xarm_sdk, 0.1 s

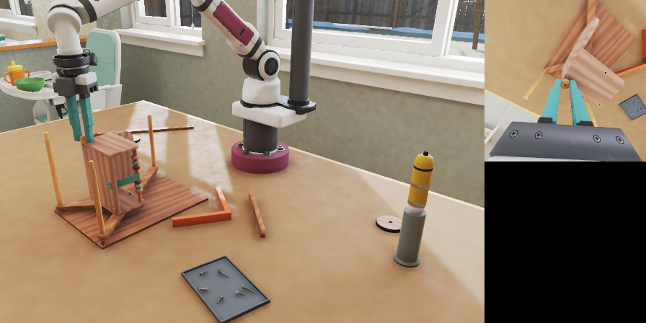R 481 -92 948, 0 -1 -100, -50 87 0, 17. Camera 865 758 1261, -66 -64 -40, -69 72 0
arm.set_servo_cartesian([481.2, -92.2, 947.6, -179.8, -0.3, -150.1])
arm.set_gripper_position(186)

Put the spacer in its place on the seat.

arm.set_gripper_position(345)
